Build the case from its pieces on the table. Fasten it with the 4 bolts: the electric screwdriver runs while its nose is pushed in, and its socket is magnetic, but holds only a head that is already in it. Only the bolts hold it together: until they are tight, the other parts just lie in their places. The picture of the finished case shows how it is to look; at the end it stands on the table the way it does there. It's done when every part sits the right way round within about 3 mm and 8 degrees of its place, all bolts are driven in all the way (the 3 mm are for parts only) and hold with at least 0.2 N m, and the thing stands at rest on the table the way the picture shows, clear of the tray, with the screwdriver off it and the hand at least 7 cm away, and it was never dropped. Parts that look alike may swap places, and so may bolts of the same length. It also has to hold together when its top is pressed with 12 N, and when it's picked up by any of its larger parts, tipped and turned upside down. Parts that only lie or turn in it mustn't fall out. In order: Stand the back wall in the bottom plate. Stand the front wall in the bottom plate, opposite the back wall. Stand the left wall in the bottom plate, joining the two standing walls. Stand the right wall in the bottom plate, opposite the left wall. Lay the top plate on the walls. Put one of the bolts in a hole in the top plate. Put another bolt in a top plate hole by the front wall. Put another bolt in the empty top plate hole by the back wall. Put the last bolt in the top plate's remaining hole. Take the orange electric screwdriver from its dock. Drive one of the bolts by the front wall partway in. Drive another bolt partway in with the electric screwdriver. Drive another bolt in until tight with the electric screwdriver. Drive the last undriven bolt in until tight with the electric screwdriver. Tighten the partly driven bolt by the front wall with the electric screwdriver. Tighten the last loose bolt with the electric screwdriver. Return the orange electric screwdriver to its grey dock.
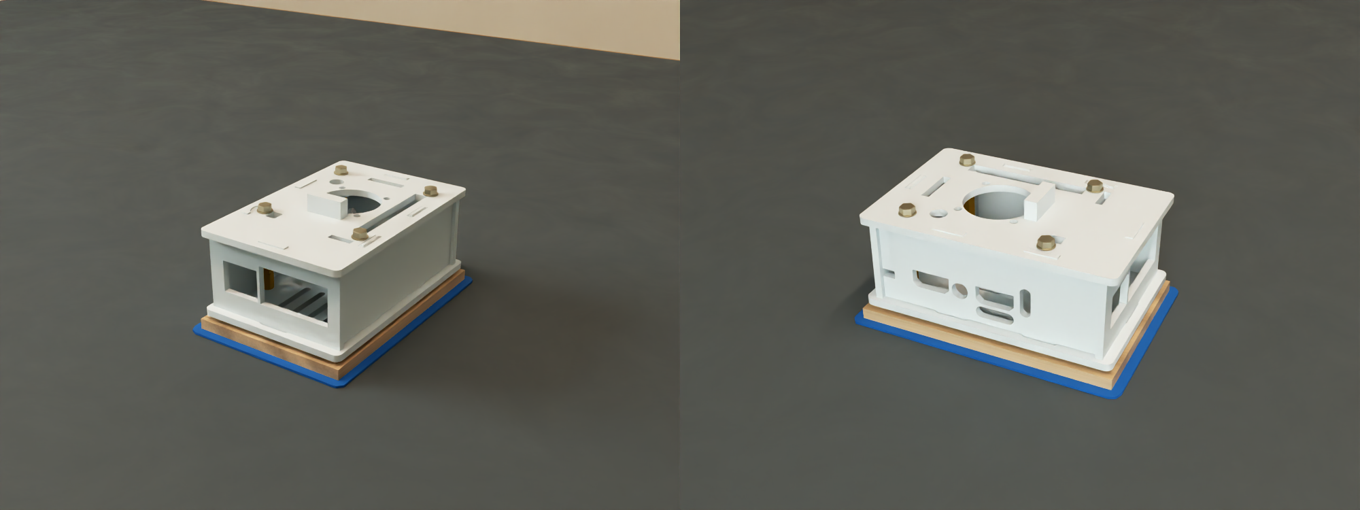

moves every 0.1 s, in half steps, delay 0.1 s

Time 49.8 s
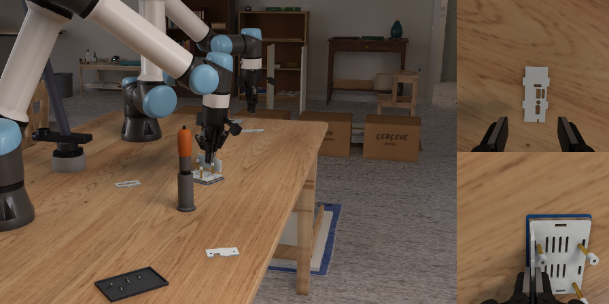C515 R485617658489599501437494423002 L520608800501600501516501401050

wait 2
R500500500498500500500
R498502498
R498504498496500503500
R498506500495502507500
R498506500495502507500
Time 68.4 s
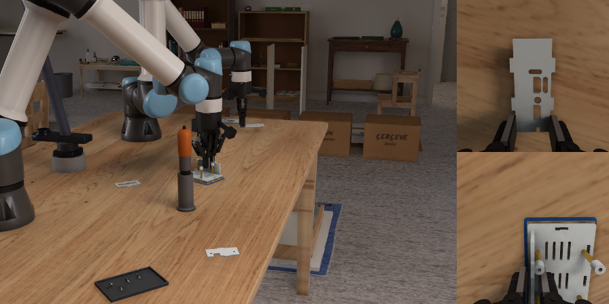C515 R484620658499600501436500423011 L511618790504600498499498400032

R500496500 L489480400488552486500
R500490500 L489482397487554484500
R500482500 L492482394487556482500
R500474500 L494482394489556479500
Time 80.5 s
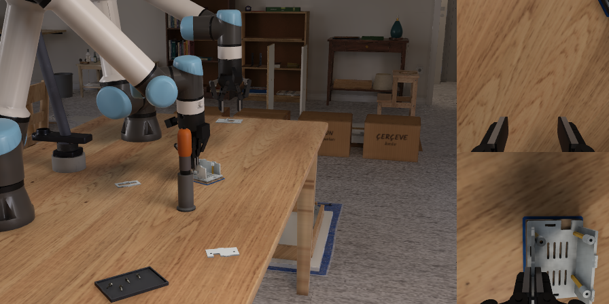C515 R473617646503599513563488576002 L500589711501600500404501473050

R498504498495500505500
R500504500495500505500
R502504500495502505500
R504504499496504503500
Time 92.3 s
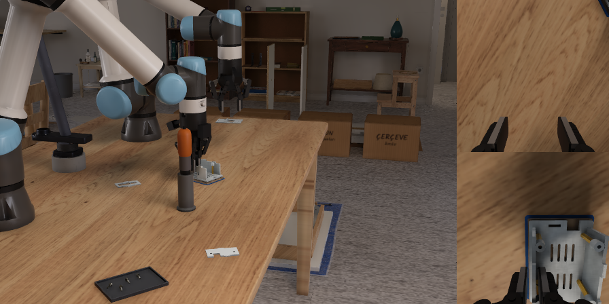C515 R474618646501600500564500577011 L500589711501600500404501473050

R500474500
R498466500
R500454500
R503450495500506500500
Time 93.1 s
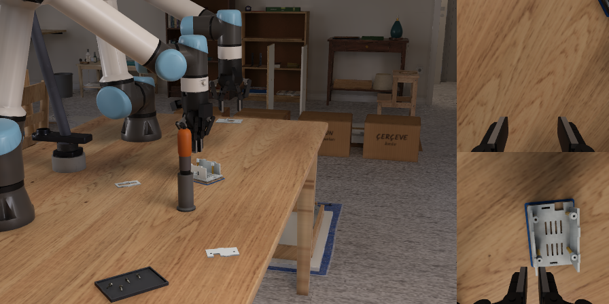C515 R478602641501600500577500564011 L500589711501600500404501473050

R555500421502576500500
R560506414502580500500
R562508410500584500500
R562506412500584500500
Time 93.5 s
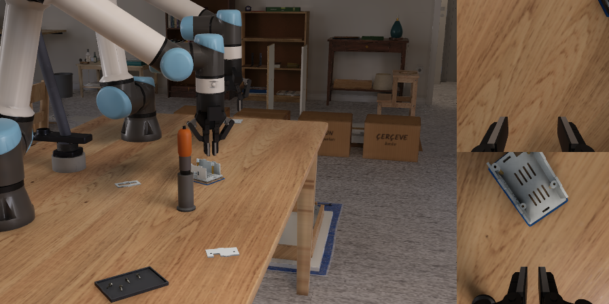C515 R490602624500600500599500511011 L500589711501600500404501473050

R560504416500582500500
R562504416500582500504
R560504416500582500500
R554506413500582500518
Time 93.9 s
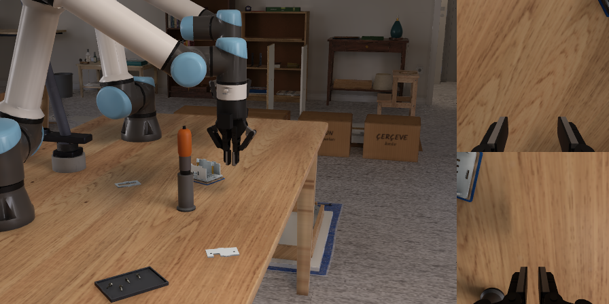C515 R504603605500600501587501450015 L500589711501600500404501473050

R543506411500584498500
R527506409500584498517
R510506404500582500500
R496506402500582500516
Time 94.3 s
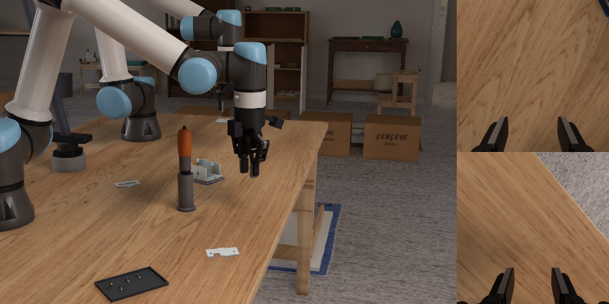C515 R512604585500600501540501408049 L500589711501600500404501473050

R481508400498584500500
R473506401498582500511
R473506401500582500500 L500500500502500500500
R473508399500584500500
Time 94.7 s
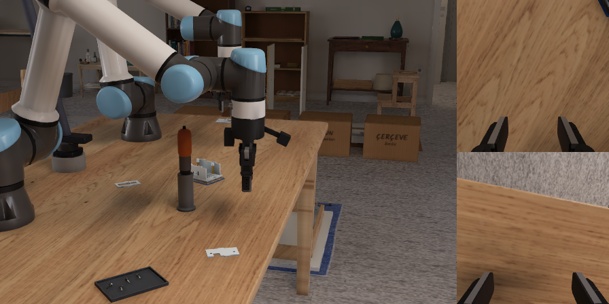C515 R508606564500600501478501402081 L500589711501600500404501473050

R471508397500582500500
R471506397500582502500
R474504393498584502500
R477504398498580500500
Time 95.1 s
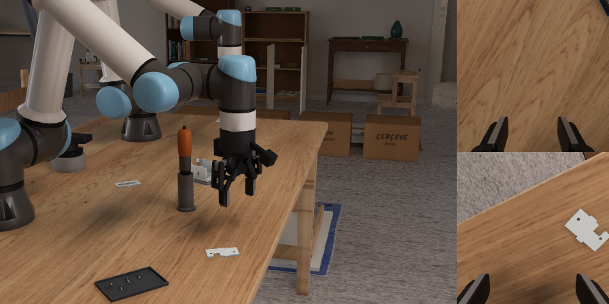C515 R502607541500600502424501435081 L500589711501600500404501473050

R479504414498568500500
R482504434500554500500
R487504453500538500500
R492502473498522500500
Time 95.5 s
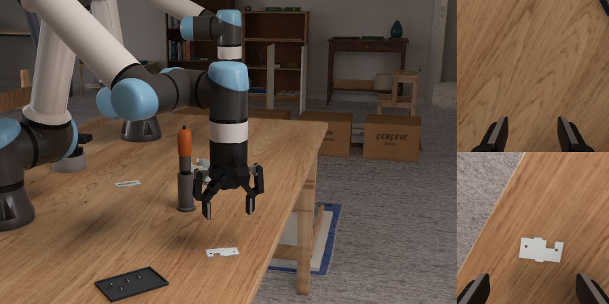C515 R498608524500600502403500477081 L500589711501600500404501473050

R496500488
hold
hold
R500500500500500500500
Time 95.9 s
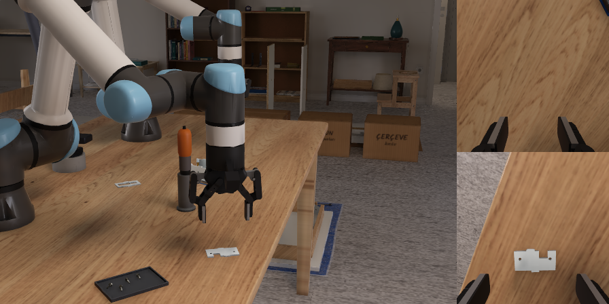C515 R497608521500600501401500484081 L500589711501600500404501473050

hold
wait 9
R500502502500500500497
R500508502
R499518504
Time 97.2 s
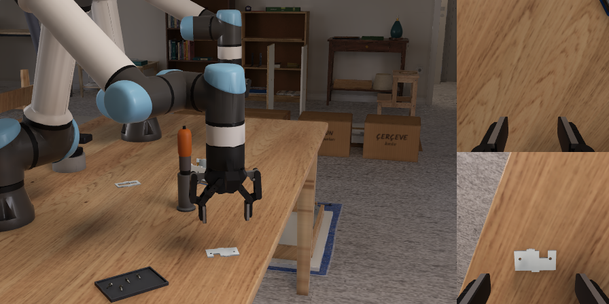C515 R497609521500600501401500484078 L500589711501600500404501473050

R498532510
R496544517500498500500
R496550517
R498550512500498500500
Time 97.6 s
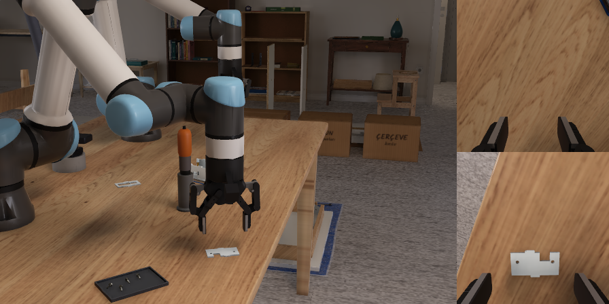C515 R496618524500600501401500483078 L500589711501600500404501473050

R497544508
R497534507
R497524505
R498520502
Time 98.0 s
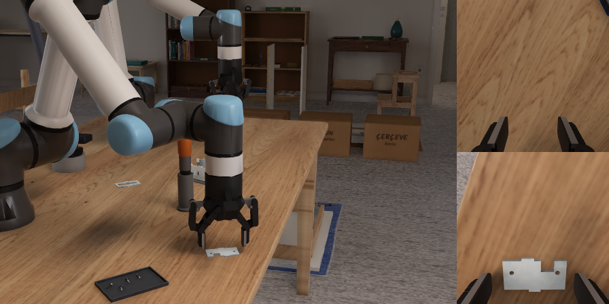C515 R496626526499600501402500482078 L500589711501600500404501473050

R500514502
R500508502
R500502500
hold
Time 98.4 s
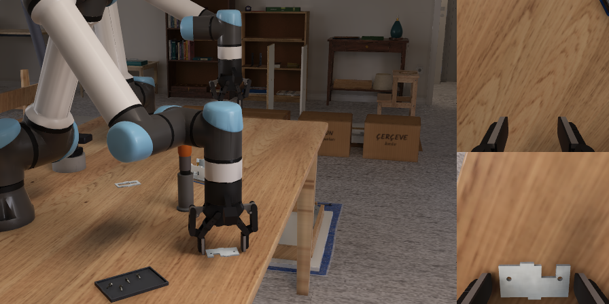C515 R496628526500600501402500482078 L500589711501600500404501473050

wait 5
R500500500500500500496
hold
hold
hold
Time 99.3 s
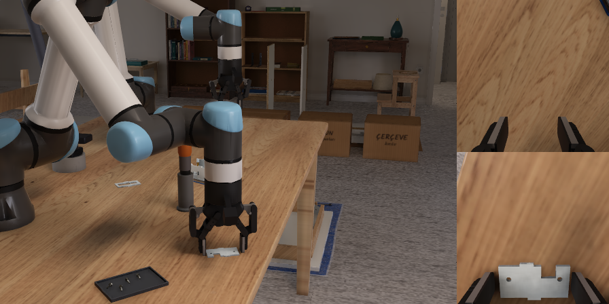C515 R496628526500600501402500482074 L500589711501600500404501473050

R500500500500500500496
hold
R500500500500500500496
R500500500
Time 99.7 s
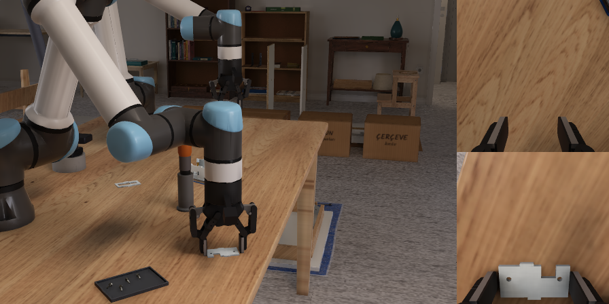C515 R496628526500600501402500482067 L500589711501600500404501473050

R500502500500500500496
hold
R500502500500500500496
hold
R500502500500500500490
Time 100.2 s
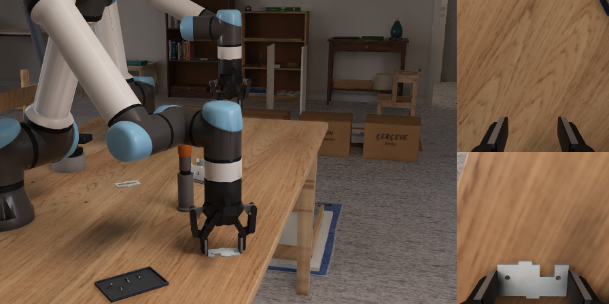C515 R496627526500600501402500482066 L500589711501600500404501473050

hold
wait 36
R500500500
R498494500
R499484504
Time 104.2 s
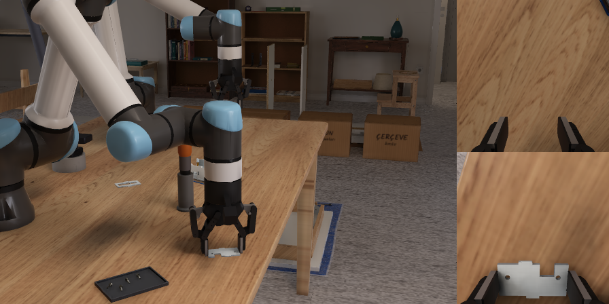C515 R496627526500600501402500482065 L500589711501600500404501473050

R503472508
R505462518502502500500
R507454531506506497500
R511448549509510495500
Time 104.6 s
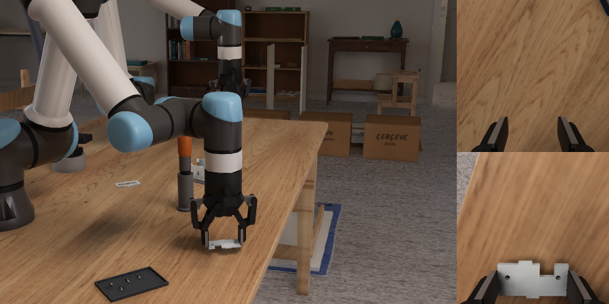C515 R496621529501600502401501483065 L500589711501600500404501473050

R514444569513514492500
R516440583515516490500
R519442588515516490500
R520446592517516491500
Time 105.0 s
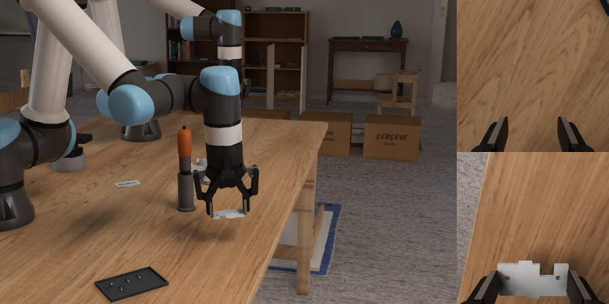C515 R499608544508599510400508495065 L500589711501600500404501473050

R522448592517516491500
R521446590517516491500
R519444590519516491500
R520440592519516491500
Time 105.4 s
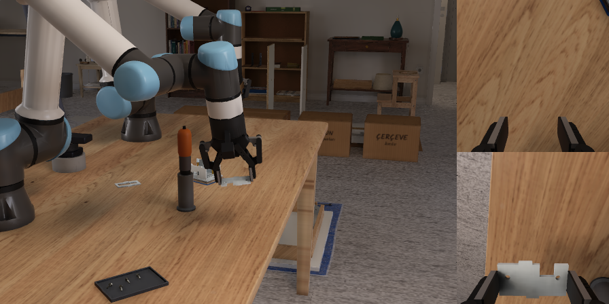C515 R504596564515597520401514508065 L500589711501600500404501473050

R519440590519516493500
R517444588519516493500 L501498496498498500488
R513450591519516493500 L502496486495494505500
R508464592521516493500 L502492471489488510476
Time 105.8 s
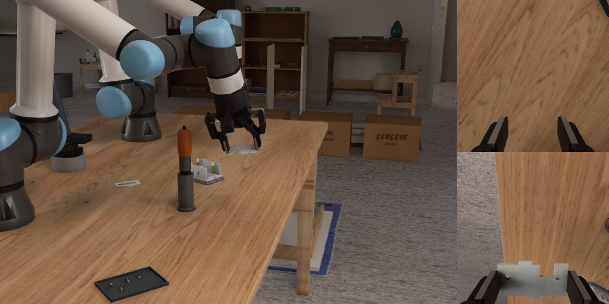C515 R507584584523593530404517523065 L500589710501600499404500472042

R500484595521516493500 L505486451484480516500
R492502596521516493500 L508482432479472523495
R484516599523516493500 L508478414474466530500
R478524600525516494500 L508474404473462536500
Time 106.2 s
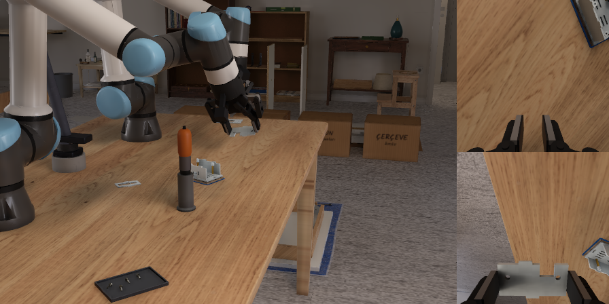C515 R507581602530587538408517535065 L501586700491599489409487460021

R474528601525516494500 L511472399474462540500
R474528599525516494500 L510476404476464540500
R474526597525514494500 L506482414479468537500
R474528601526514496500 L501492425482474531500
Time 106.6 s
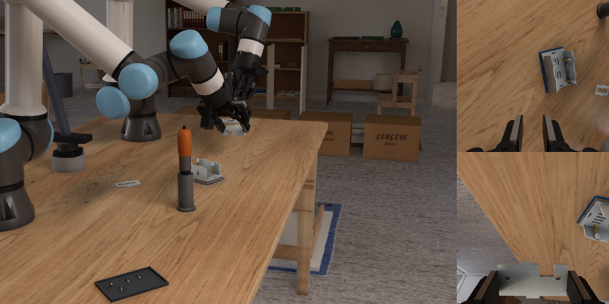C515 R502586623539579548414513549065 L503581680471590466431456443020

R475528603526514496500 L493506440487482522500
R474528601526512496500 L487518455490490516500
R477524588524510496500 L485524470
R482518571520508497500 L487524482
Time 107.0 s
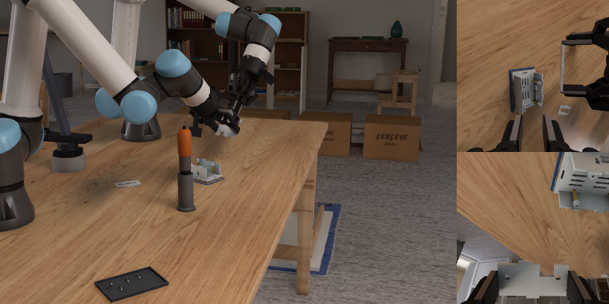C515 R495592648546567557420504560065 L501582665461580454449440439020

R489514548514506498500 L490518489
R494510529508504499500 L493512495
R498506512
hold
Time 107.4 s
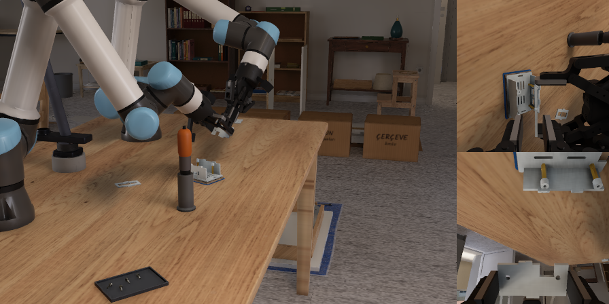C515 R493594657550562561423499564065 L499586663461579453449439440020

hold
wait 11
L500502498
L497504496
L495508493
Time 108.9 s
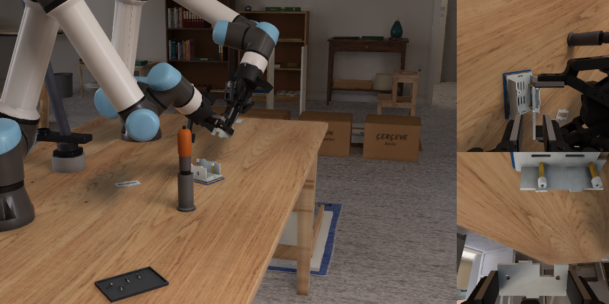C515 R493595657550562561423499564065 L499586663461579453449439440020

L492512489
L490518485
L487522484
L487526484
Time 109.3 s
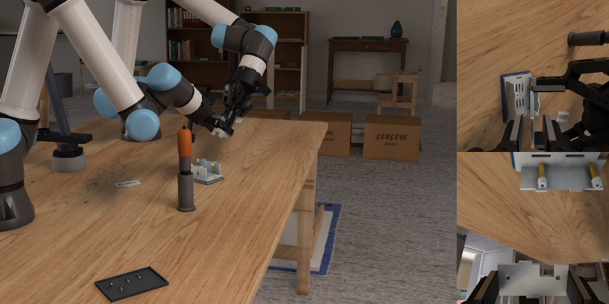C515 R493595657550562561423499564065 L497589660461579453449439440020

L488522486
L490518487
L495512493
L497508496
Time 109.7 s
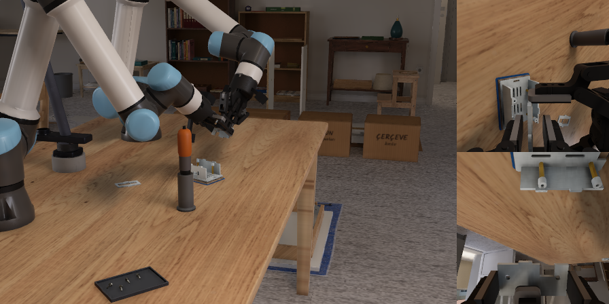C515 R493595657550562561423499564065 L495594657461579453449439440020

hold
hold
L500500500500500500480
hold
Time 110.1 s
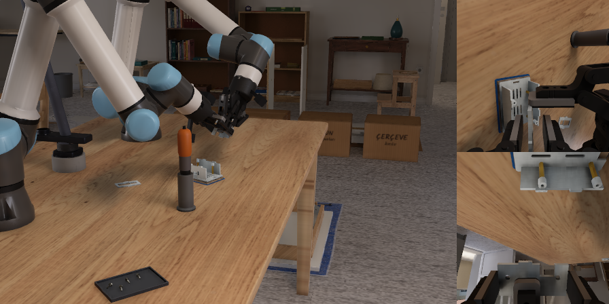C515 R493595657550562561423499564065 L495594657461579453449439440018

hold
hold
R500502502500498502518
hold
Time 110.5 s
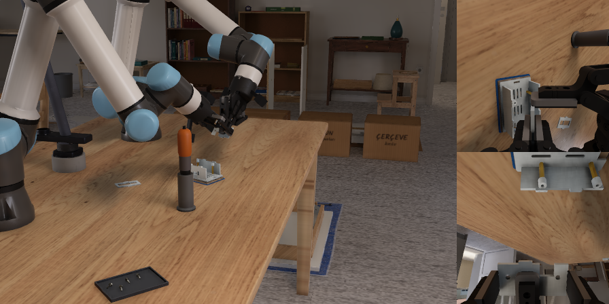C515 R493595657550562560423500564065 L495595657461579453449439439002

hold
hold
hold
R497496496
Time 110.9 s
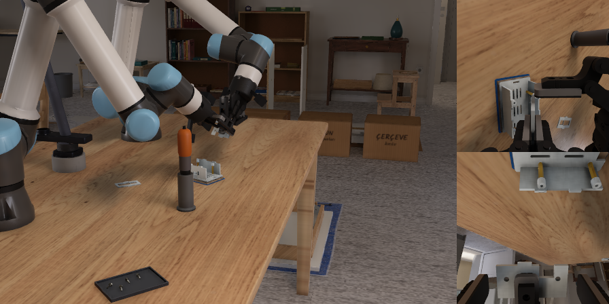C515 R493595657549562561423499564083 L495595657461579453449439440002

R495494493
R490488487
R485482482
R481478479
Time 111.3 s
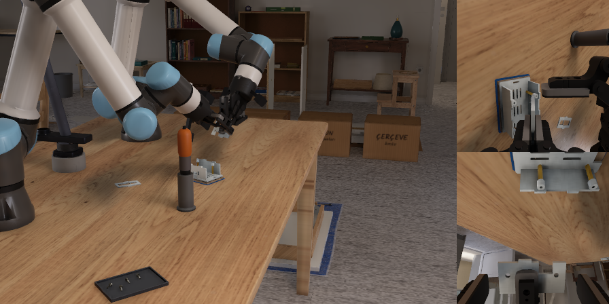C515 R491593655549562561423499564083 L495595657461579453449439440002

R481480481500500500500
R488484486
R492490489
R495494493
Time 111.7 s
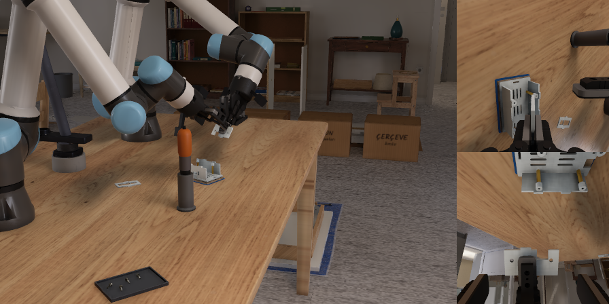C515 R488589651550562561423499564083 L495595657461579453449439440002

hold
hold
hold
hold
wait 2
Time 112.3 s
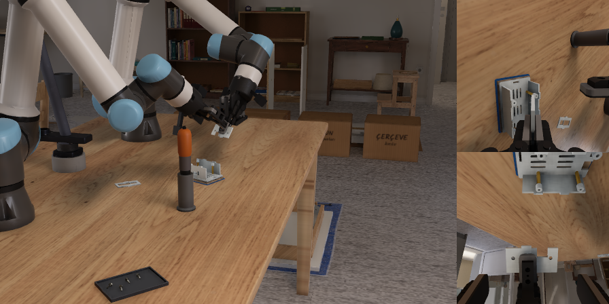C515 R487588650549562561423499564083 L495595657461579453449439440002

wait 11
R497496496 L496502501499506494500
R490490489 L490504501498512486500
R475488481492494499500 L480508501500524476500
R458490476484488498500 L470512502501538467500
R438502475469480498500 L462514504502552459500
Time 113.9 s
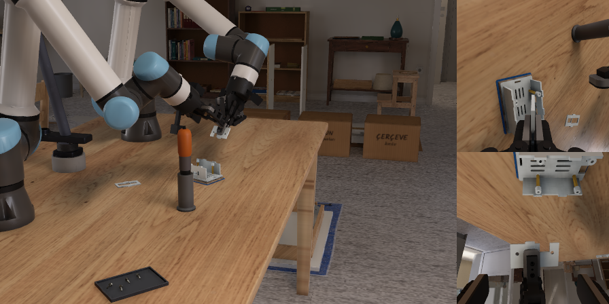C515 R484586648548564560421502561083 L492596657466584458433446448002

R422516477458472500500 L456516506503560453500
R410526479450462501500 L454516505505564453500
R404538480444456504500 L454516505508566456500
R402544482442450506500 L454516505512568460500
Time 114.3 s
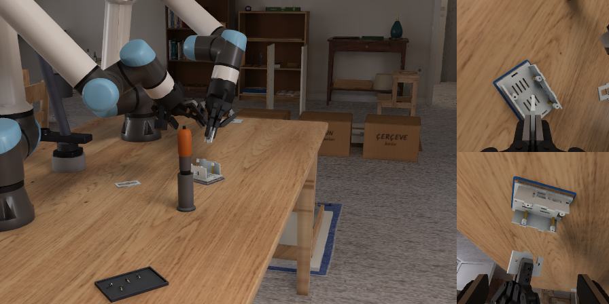C515 R466591642536580548409519537083 L482599658480594473404475485002

R402548482443446508500 L454514507515572461500
R400544482445444514500 L454516507517570467500
R399540485450442517500 L454518505520568471500
R407536485456446519500 L462524504521560475500
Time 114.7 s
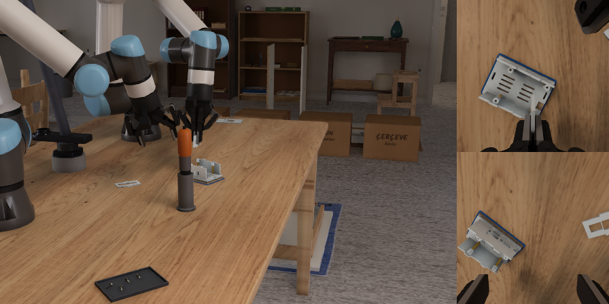C515 R448600639519595526402521496083 L474602659494599489405498530002

R421532487464452519500 L470528502515546482500
R442524492474464516500 L482534501511530490500
R463518493482476513500 L494538499507516495500
R481512497491488507500 L500540500504508497500
